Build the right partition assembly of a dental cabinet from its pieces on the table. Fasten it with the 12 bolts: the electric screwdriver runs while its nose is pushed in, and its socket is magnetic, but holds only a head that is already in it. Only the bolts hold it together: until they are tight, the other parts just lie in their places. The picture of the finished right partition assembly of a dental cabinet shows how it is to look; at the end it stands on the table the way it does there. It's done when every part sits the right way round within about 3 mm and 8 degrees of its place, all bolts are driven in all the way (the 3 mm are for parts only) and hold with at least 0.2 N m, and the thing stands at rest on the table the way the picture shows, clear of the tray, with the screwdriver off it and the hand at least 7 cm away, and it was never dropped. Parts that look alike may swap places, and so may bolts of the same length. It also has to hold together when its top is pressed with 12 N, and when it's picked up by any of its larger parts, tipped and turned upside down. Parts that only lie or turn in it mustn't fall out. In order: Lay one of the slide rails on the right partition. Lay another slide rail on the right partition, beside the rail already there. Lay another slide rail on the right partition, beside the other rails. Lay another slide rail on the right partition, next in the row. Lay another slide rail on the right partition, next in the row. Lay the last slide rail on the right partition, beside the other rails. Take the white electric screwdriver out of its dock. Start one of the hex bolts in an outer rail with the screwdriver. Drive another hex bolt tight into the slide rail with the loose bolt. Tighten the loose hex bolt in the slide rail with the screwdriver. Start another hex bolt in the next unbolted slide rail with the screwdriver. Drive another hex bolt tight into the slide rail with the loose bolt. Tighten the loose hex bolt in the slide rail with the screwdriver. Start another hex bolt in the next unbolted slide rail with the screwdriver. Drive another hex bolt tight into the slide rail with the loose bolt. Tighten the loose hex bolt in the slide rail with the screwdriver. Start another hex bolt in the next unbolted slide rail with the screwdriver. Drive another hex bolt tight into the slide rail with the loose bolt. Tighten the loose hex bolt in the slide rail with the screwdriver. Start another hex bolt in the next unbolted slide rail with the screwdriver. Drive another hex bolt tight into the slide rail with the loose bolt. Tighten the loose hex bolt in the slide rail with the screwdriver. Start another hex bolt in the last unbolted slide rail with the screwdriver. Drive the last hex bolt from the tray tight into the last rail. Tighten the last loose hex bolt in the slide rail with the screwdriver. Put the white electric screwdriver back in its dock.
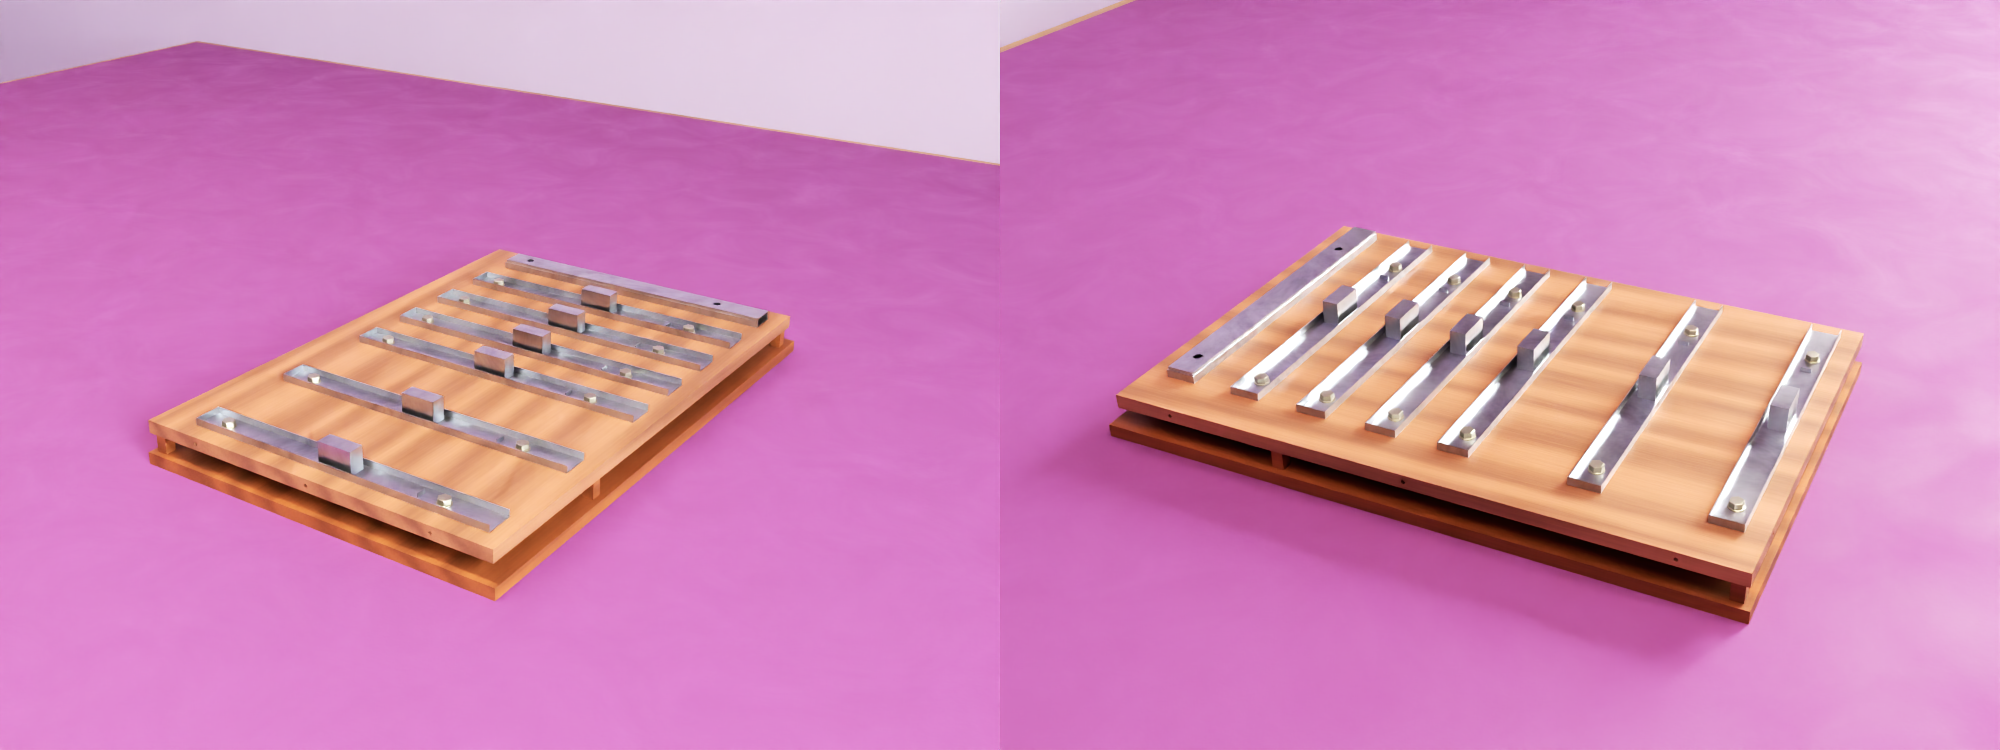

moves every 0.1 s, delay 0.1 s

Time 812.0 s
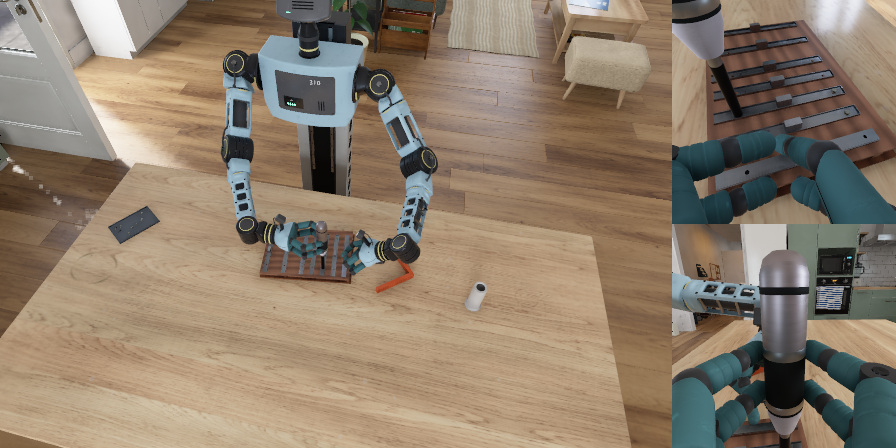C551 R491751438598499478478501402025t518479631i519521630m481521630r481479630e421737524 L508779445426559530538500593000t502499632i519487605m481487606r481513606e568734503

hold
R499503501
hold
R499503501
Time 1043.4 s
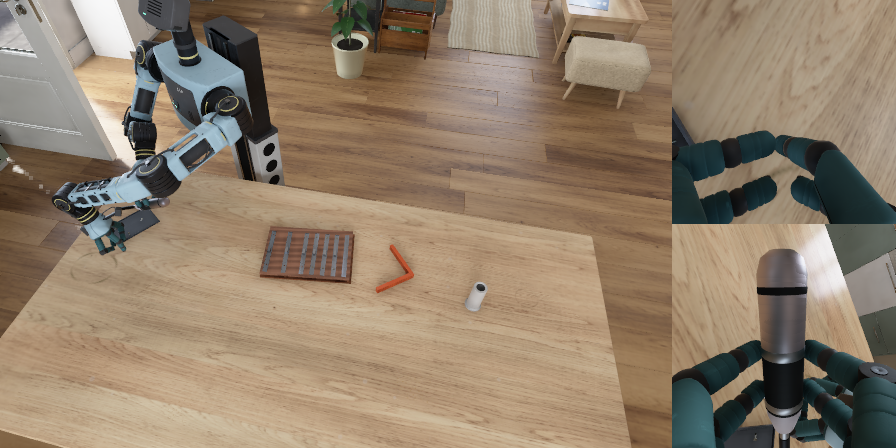C551 R357746475507560420449433445026t519479630i519520631m481521631r481479631e317753576 L332780454537592484523474406000t501499633i519487605m481487606r481513606e382707462

R501466502i501469484m501467483r501532484 L554495462
R501474501i501468484m501467483r501532484 L556495466e550490471
R500484501i501468484m501467483r501532484 L559496470
Ri501469484m501467483r501532484 L560497474
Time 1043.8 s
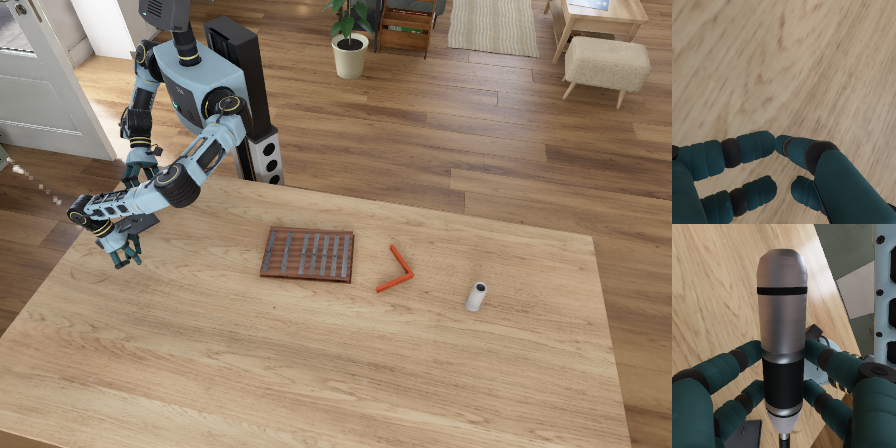C551 R357736475507560420450433445026t519479630i519520631m481521631r481479631e318750569 L349779441536592484523474406000t501499633i519487605m481487606r481513606e398704450

Ri501469484m501467483r501532484 L562497479
Ri501469484m501467483r501532484 L564497484
Ri501468484m501467483r501532484 L564497492
Ri501468484m501467483r501532484 L562498499e556492496
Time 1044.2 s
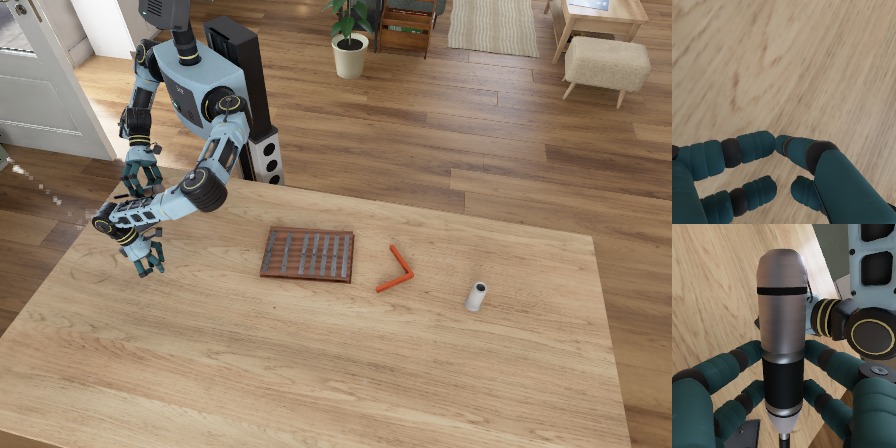C551 R357735475507560420450433445026t519479630i519520631m481521631r481479631e318749568 L370778433536592484523474406000t501499633i519487605m481487606r481513606e418701443

Ri501468484m501467483r501532484e500500498 L553498505
R500498502i501469484m501467483r501532484 L541498507
Ri501469484m501467483r501532484 L524498507
Ri501468484m501467483r501532484
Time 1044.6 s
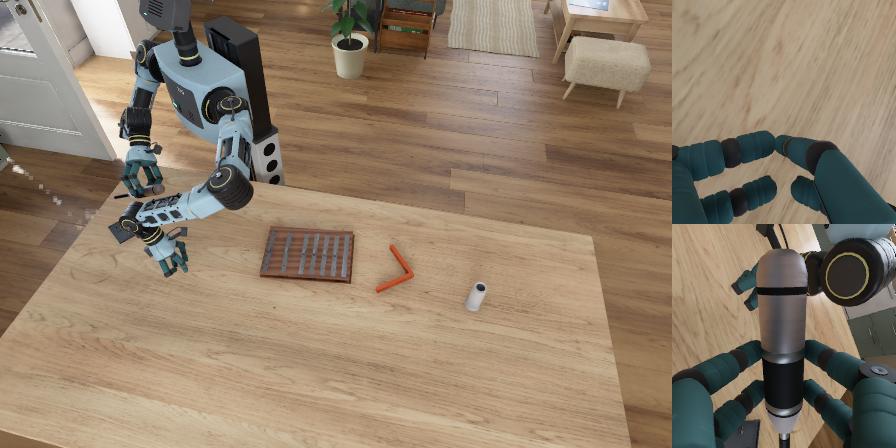C551 R357735475507560420450433445026t519479630i519520631m481521631r481479631e317750568 L387778434536592484523474406000t501499633i519487605m481487606r481513606e435698443

Ri501468484m501467483r501532484
R500499501i501468484m501467483r501532484 L501500501
Rt499520492i501468484m501467483r501532484
Ri501468484m501467483r501532484
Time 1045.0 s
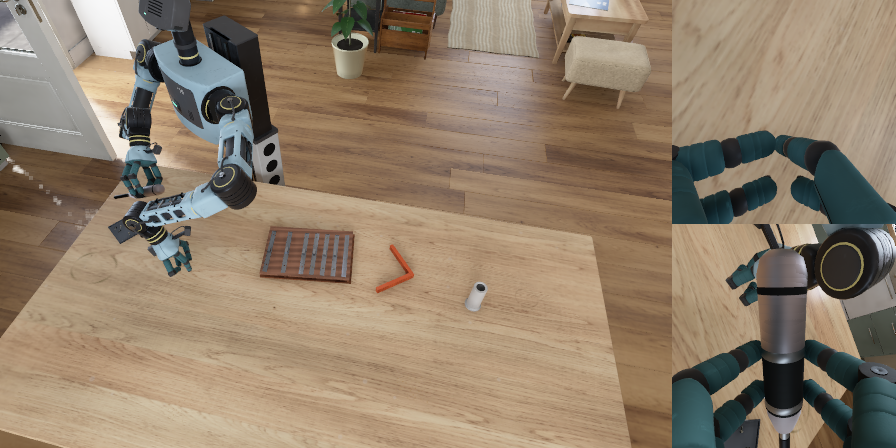C551 R357735475507560420450433445026t519479630i519520631m481520631r481479631e317749568 L389778434537591484523474406000t501499633i519487605m481487606r481513606e438698443

Ri501469484m501467483r501532485
Ri501469484m501467483r501532485
Ri501469484m501467483r501532485
Ri501469484m501467483r501532484
Ri501469484m501467483r501532484
Ri501469484m501467483r501532484
Ri501469484m501467483r501532484
Ri501469484m501467483r501532484
Ri501469484m501467483r501532484
Ri501469484m501467483r501532484
Ri501469484m501467483r501532484
Ri501469484m501467483r501532484
Ri501469484m501467483r501532484
Ri501469484m501467483r501532484
Ri501469484m501467483r501532484
Ri501469484m501467483r501532484
Ri501469484m501467483r501532484
Ri501469484m501467483r501532484
Ri501469484m501467483r501532484
Ri501469484m501467483r501532484
Ri501469484m501467483r501532484
Ri501469484m501467483r501532484
Ri501469484m501467483r501532484
Ri501469484m501467483r501532484
Ri501469484m501467483r501532484
Ri501469484m501467483r501532484
Ri501469484m501467483r501532484
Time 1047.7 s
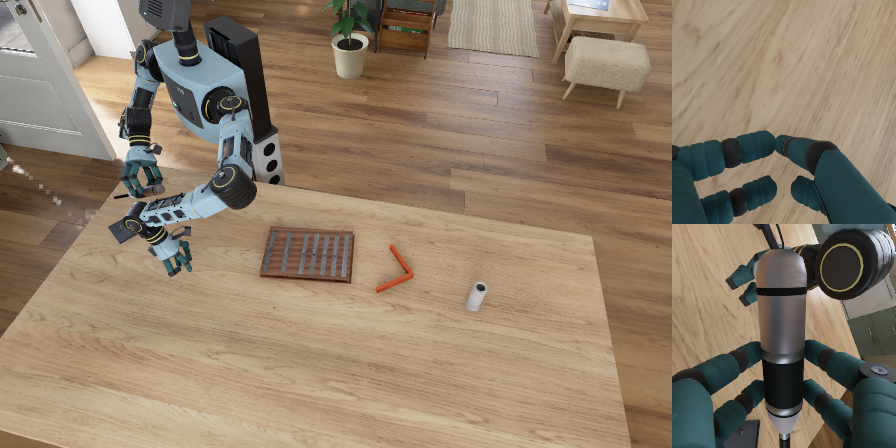C551 R357735475507560420450433445026t518478630i519520630m481521631r481479631e318749568 L389778434537591484523474406000t501499633i519487605m481487606r481513606e437698443

Ri501469484m501467483r501532484
Ri501469484r501532484
Ri501469484r501532484
Rt501520492i501469484r501532484
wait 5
R500493497500500499500 L501495502501495501500
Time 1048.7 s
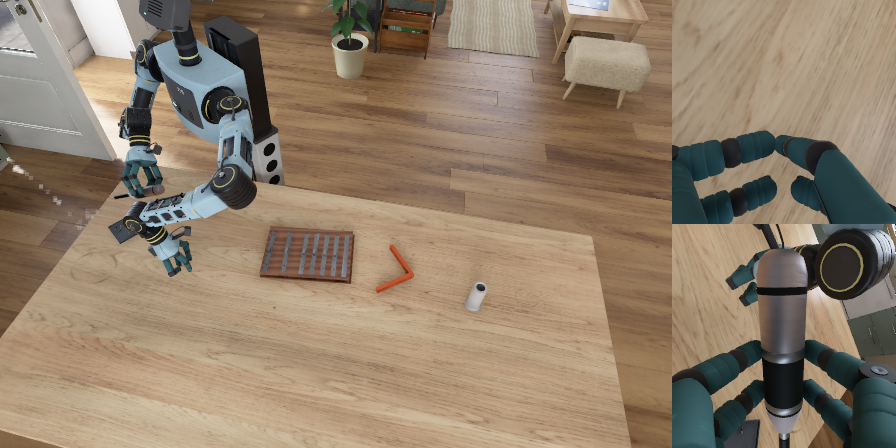C551 R357735475507560420450433445026t519479630i519520631m481520631r481479631e318749568 L389778434537591484523474406000t501499633i519487605m481487606r481513606e437698443

R500486490500499497500m501467483 L503491504504488501500
R501476480499498493500m501467483 L506485506507479502500
R503467471499497490500m501467483 L509482508510471503500
R505462466498497488500m501467483 L512480510512465504500
